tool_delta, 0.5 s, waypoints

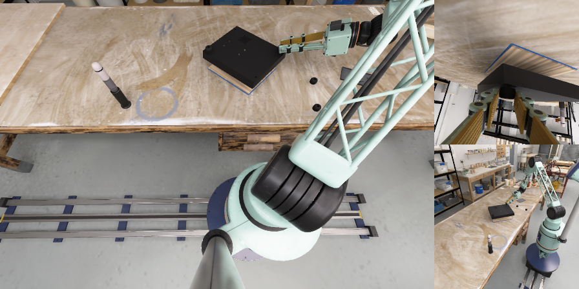R 318 520 751, -87 38 31, -34 -1 -94, 33. Base. Head -26 65. Camera 653, 0 91 42, 100 0 0

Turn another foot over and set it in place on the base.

R505500502500500500497
